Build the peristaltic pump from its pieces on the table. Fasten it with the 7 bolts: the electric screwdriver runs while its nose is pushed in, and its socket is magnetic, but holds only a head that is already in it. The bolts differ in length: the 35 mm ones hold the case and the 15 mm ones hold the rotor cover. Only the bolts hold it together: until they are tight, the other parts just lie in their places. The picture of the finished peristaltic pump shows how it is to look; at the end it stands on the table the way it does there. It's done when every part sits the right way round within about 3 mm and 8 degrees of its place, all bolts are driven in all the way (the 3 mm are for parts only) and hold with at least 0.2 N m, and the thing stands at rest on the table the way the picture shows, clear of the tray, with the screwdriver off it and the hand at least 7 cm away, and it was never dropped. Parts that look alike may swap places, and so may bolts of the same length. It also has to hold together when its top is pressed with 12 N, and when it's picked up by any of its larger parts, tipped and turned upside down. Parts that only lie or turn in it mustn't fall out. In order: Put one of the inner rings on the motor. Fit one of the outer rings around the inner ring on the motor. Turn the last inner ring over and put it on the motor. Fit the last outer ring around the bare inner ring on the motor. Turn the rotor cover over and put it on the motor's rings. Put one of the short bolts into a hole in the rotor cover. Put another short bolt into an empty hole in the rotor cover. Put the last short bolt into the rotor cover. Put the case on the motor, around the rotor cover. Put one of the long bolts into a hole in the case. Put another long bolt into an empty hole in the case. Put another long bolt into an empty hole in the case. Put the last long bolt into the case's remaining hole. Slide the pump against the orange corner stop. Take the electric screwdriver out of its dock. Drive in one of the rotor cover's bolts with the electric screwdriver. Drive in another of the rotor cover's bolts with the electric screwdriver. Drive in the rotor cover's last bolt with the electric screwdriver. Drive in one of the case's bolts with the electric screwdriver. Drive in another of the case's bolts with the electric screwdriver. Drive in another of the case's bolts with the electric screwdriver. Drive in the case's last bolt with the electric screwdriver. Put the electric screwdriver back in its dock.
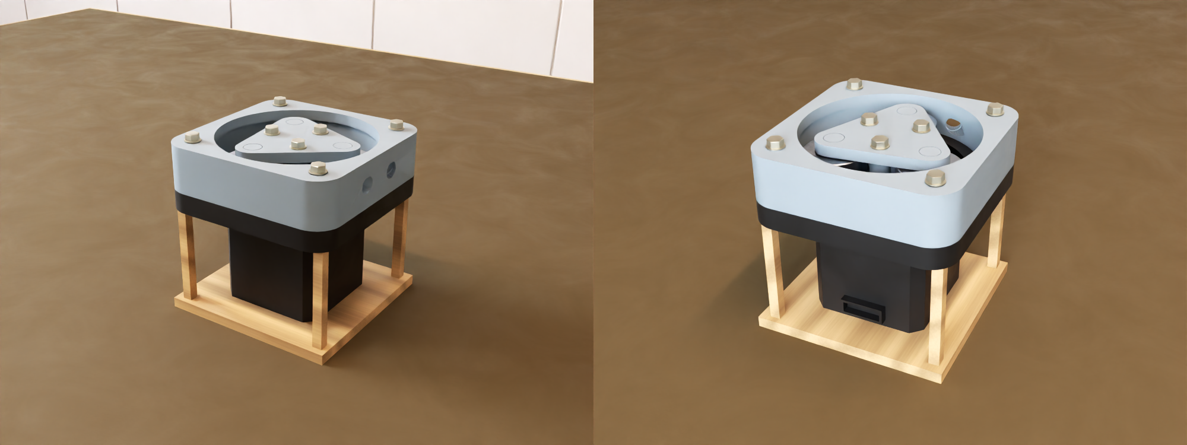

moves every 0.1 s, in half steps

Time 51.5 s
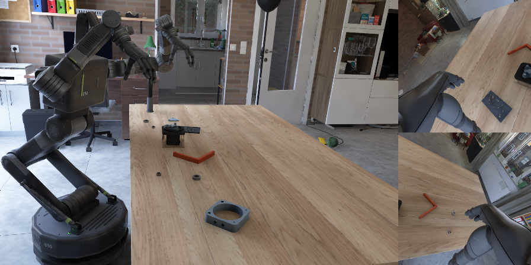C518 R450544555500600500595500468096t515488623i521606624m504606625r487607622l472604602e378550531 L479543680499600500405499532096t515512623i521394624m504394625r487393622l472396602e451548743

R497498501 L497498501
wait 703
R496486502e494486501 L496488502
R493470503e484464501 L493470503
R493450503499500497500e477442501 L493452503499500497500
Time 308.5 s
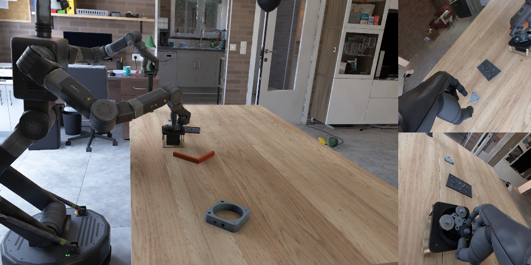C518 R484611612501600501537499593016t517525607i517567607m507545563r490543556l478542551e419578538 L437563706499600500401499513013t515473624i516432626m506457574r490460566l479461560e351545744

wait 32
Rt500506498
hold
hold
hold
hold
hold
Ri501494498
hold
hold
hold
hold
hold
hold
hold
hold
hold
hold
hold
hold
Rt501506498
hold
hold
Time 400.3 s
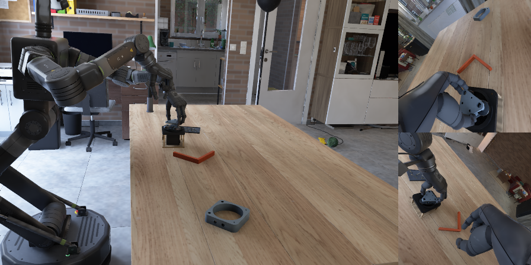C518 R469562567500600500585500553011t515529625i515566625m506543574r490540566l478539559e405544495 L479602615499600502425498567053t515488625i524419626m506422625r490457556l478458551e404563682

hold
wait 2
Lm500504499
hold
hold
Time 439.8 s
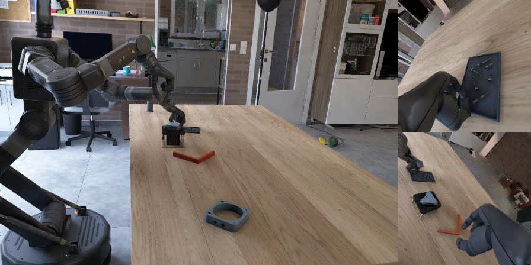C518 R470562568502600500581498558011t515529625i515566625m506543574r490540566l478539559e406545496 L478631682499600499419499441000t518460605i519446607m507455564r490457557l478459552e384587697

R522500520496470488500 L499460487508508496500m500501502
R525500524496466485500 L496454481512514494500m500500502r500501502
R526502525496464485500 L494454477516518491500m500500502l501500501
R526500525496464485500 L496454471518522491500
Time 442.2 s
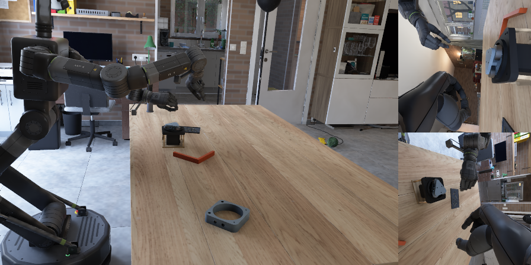C518 R508568596551582527444508582011t515529625i515566625m506543574r490540566l478539560e431545539 L479595642577553537439541568000t518460606i519446607m507456568r490459561l478459555e385577707

R505496506499488494500 L498488464525528488500e510478507
R502496504 L498492464524530487500
R499498502498498499500 L497492466525530485500
L497496466524530487500
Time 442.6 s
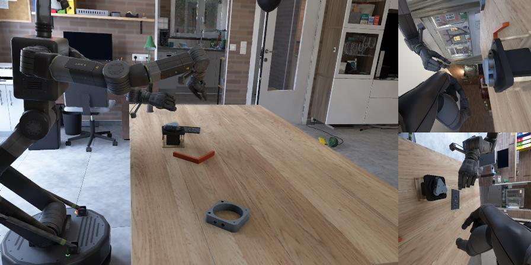C518 R509568597551581530439509579011t515529625i515566625m506543574r490540566l478539560e432543542 L480593635587541529456533584000t518460606i519446607m507456568r490459561l478459555e387574709

L498496467524530487500
L498500467525530488500
L497502469525528488500
L498504467524528487500
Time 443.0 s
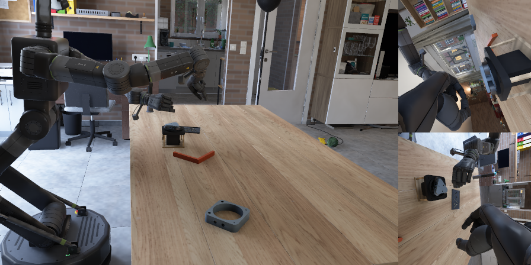C518 R509568597551581529439510579011t515529625i515566625m506543574r490540566l478539560e432543542 L480592626595527514480518596000t518460606i519446607m507456568r490459561l478459555e389570709

L500506468524528487500
L505510475520524489500e512490494
L508514478516522491500
L510514485512516494500
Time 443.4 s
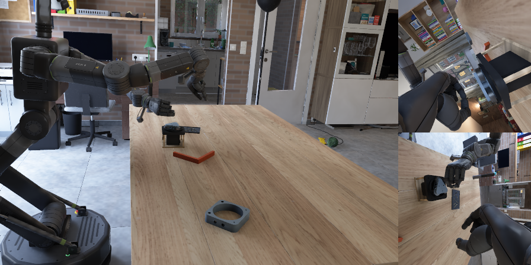C518 R509568597551581529439510579011t515529625i515566625m506543574r490540566l478539560e432543542 L481594620599517500499505600000t518460606i519446607m507456568r490459561l478459555e391569707

L510512492508510496500
L509510497504506498500
L507508497
L503504499
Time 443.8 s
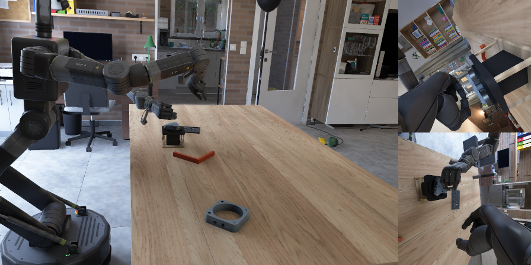C518 R509567597551581529439510579011t515529625i515566625m506543574r490540566l478539560e432543542 L483597618599515495505501600000t518460606i519446607m507456568r490459561l478459555e391571705

hold
L499498502
hold
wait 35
L497502501
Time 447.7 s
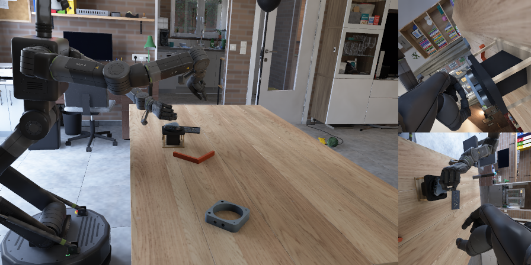C518 R509568597551581529439510579011t515529625i515566625m506543574r490540566l478539560e432543542 L484597618599515495504501600000t518460606i519446607m507456568r490459561l478459555e391572705

L497506501
L497512498
L497516498
L497516498
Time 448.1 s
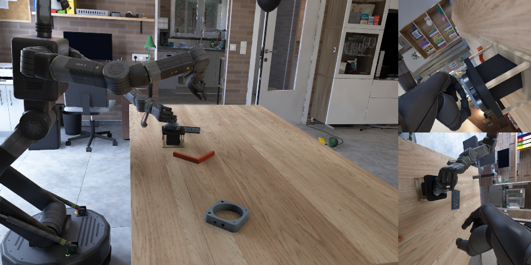C518 R509568597551581529439510579011t515529625i515566625m506543574r490540566l478539560e432543542 L483600618599515495505501600000t518460606i519446607m507456568r490459561l478459555e390574704

L497510501
L498506499
L498502499
hold
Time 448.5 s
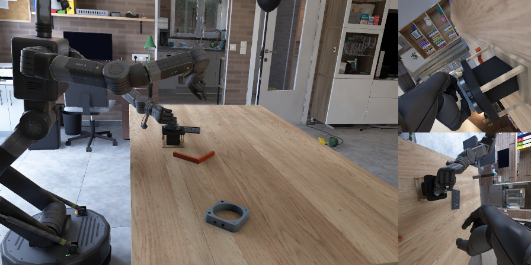C518 R509568597551581529439510579011t515529625i515566625m506543574r490540566l478539560e432543542 L484602617599515495504501600000t518460606i519446607m507456568r490459561l478459555e389577703

L497498501
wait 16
Lt499499500
hold
hold
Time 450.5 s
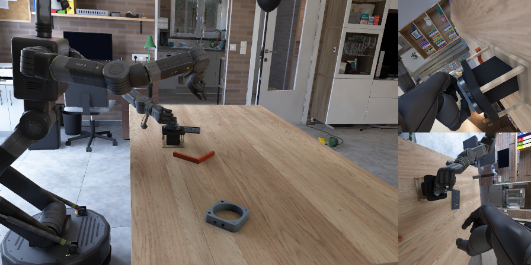C518 R509568597551581529439510579011t515529625i515566625m506543574r490540566l478539560e432543542 L484602617599515495504501600000t517460606i519446607m507456568r490459561l478459555e389577703

Lt500499500
hold
hold
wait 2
L498500503
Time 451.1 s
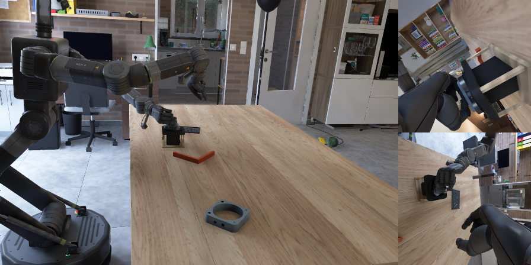C518 R509568597551581529439510579011t515529625i515566625m506543574r490540566l478539560e432543542 L484602617599515495504501600000t517460606i519446607m507456568r490459561l478459555e389577703

hold
hold
L497498501
hold
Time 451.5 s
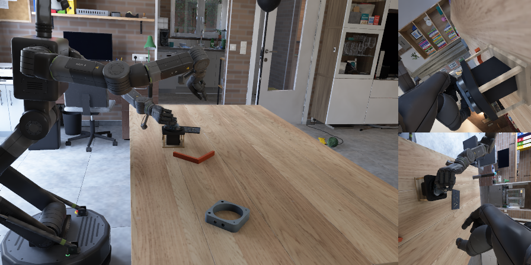C518 R509568597551581529439510579011t515529625i515566625m506543574r490540566l478539560e432543542 L483603618599515495504501600000t517460606i519446607m507456568r490459561l478459555e389577703

hold
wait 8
L498498503
L498502503
hold
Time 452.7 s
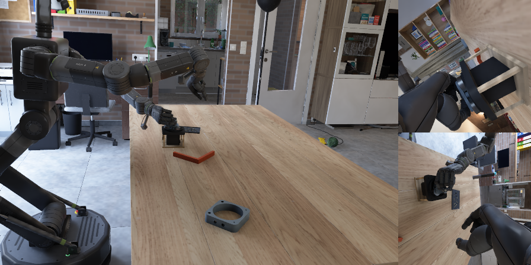C518 R509568597551581529439510579011t515529625i515566625m506543574r490540566l478539560e432543542 L483603618599515495504501600000t517460606i519446607m507456568r490459561l478459555e388578703

hold
hold
hold
L497498501
Lt501499500
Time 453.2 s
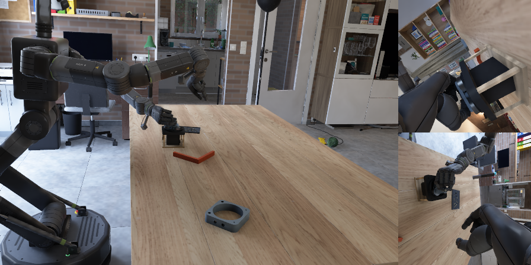C518 R509568597551581529439510579011t515529625i515566625m506543574r490540566l478539560e432543542 L483603618599515495504501600000t517460606i519446607m507456568r490459561l478459555e388578703

hold
hold
hold
hold
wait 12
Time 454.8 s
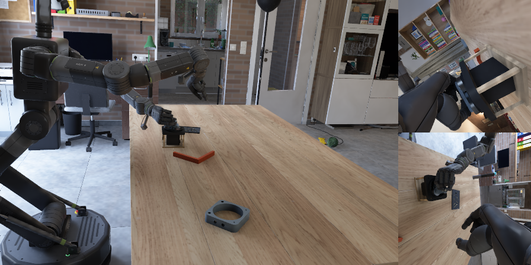C518 R509568597551581529439510579011t515529625i515566625m506543574r490540566l478539560e432543542 L483603618599515495504501600000t518460606i519446607m507456568r490459561l478459555e388578703

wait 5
Lt500499499
hold
hold
hold
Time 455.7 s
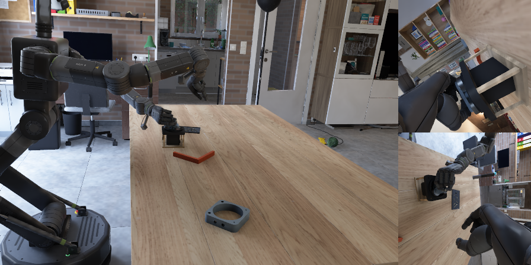C518 R509568597551581529439510579011t515529625i515566625m506543574r490540566l478539560e432543542 L483603618599515495504501600000t518460606i519446607m507456568r490459561l478459555e388578703

hold
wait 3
Lt500499500
hold
hold
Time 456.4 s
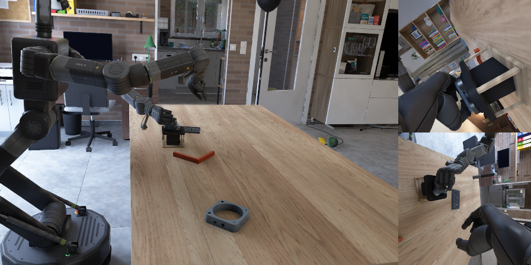C518 R509568597551581529439510579011t515529625i515566625m506543574r490540566l478539560e432543542 L483603618599515495504501600000t518460606i519446607m507456568r490459561l478459555e388578703

hold
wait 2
L497500501
hold
hold
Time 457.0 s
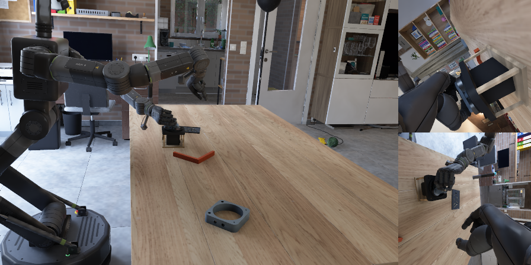C518 R509568597551581529439510579011t515529625i515566625m506543574r490540566l478539560e432543542 L483604618599515495504501600000t518460606i519446607m507456568r490459561l478459555e388578703

hold
hold
hold
hold
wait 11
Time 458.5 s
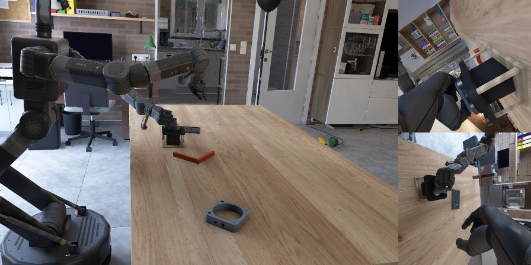C518 R509568597551581529439510579011t515529625i515566625m506543574r490540566l478539560e432543542 L483604618599515495504501600000t518460606i519446607m507456568r490459561l478459555e388578703

hold
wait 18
Li500501500
Lt500501500i500499500
hold
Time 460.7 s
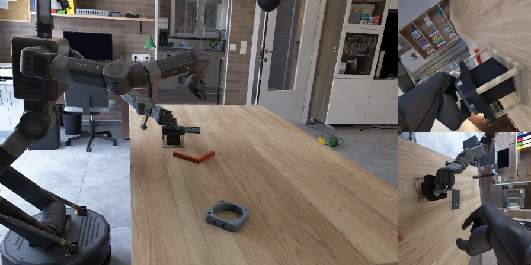C518 R509568597551581529439510579011t515529625i515566625m506543574r490540566l478539560e432543542 L483604618599515495504501600000t517461606i519446607m507456568r490459561l478459555e388578703

hold
hold
hold
hold
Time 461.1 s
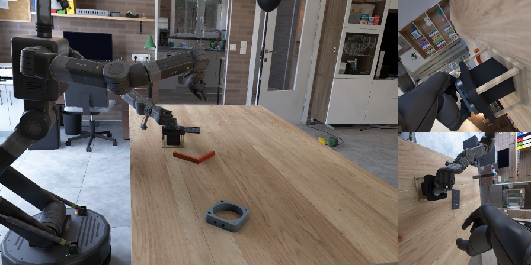C518 R509568597551581529439510579011t515529625i515566625m506543574r490540566l478539560e432543542 L483604618599515495504501600000t517461606i519445607m507456568r490459561l478459555e388578703

Li500499500
hold
hold
Lt501501500
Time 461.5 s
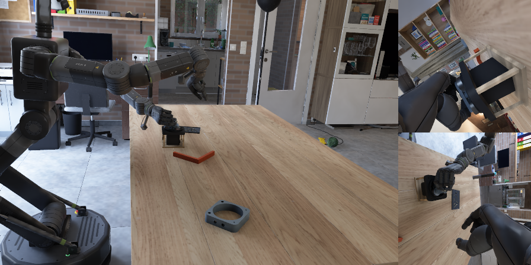C518 R509568597551581529439510579011t515529625i515566625m506543574r490540566l478539560e432543542 L483604618599515495504501600000t517461606i519445607m507456568r490459561l478459555e388578703

hold
hold
hold
Li499499500
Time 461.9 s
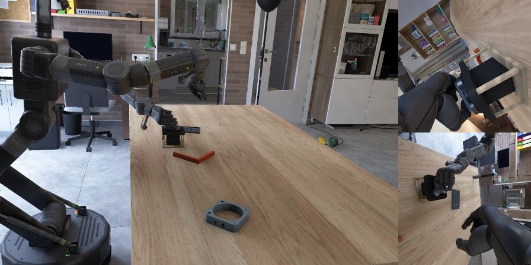C518 R509568597551581529439510579011t515529625i515566625m506543574r490540566l478539560e432543542 L483604618599515495504501600000t518461606i519445607m507456568r490459561l478459555e388578703

hold
Lt500501501
hold
hold
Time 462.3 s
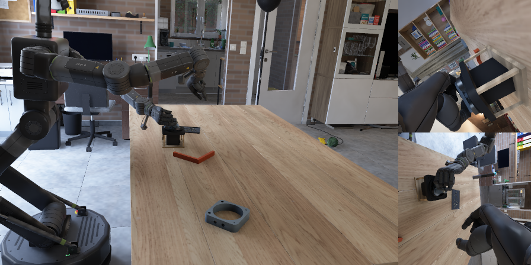C518 R509568597551581529439510579011t515529625i515566625m506543574r490540566l478539560e432543542 L483604618599515495504501600000t517462606i519444607m507456568r490459561l478459555e388578703

hold
hold
Li500500501
hold
hold
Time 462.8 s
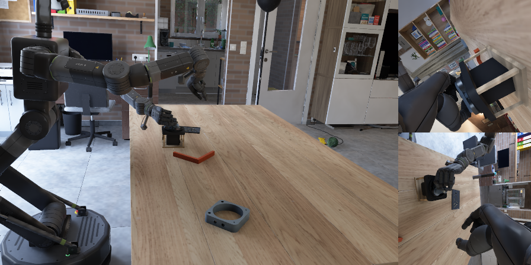C518 R509568597551581529439510579011t515529625i515566625m506543574r490540566l478539560e432543542 L483604618599515495504501600000t517462606i519445607m507456568r490459561l478459555e388578703

hold
Lt501500500
hold
hold
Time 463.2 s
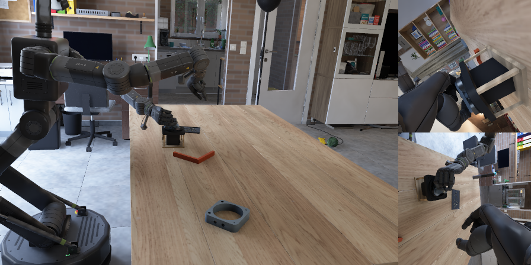C518 R509568597551581529439510579011t515529625i515566625m506543574r490540566l478539560e432543542 L483604618599515495504501600000t518462606i519445608m507456568r490459561l478459555e388578703

Li500500499
hold
Lt500499499
hold
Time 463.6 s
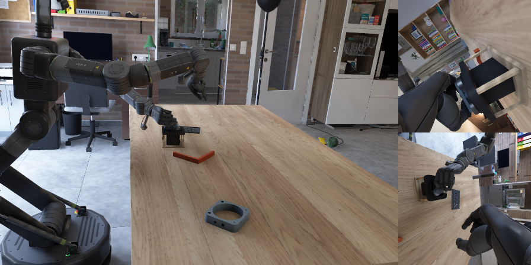C518 R509568597551581529439510579011t515529625i515566625m506543574r490540566l478539560e432543542 L483604618599515495504501600000t518462606i519445607m507456568r490459561l478459555e388578703

hold
hold
hold
Lt501500500
hold
